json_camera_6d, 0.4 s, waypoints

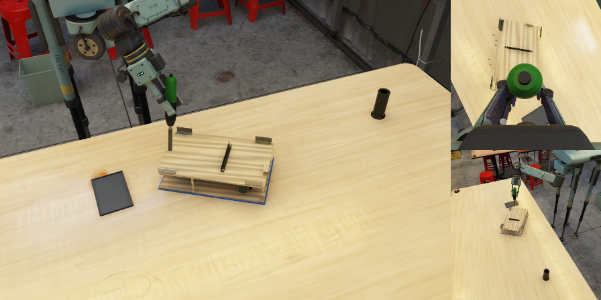R -144 -119 1160, 48 76 44, -12 56 -82, 30. Base. Camera 1713, -3 -73 -68
{"arm": {"position": [-0.144, -0.119, 1.160], "rotation": [0.869, -0.339, -0.361, -0.123, 0.557, -0.821], "gripper": 0.030}, "base": [0.000, 0.000, 0.000]}

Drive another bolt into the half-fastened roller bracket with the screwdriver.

{"arm": {"position": [-0.082, -0.188, 1.251], "rotation": [0.900, -0.421, 0.112, 0.279, 0.359, -0.891], "gripper": 0.001}, "base": [0.000, 0.000, 0.000]}
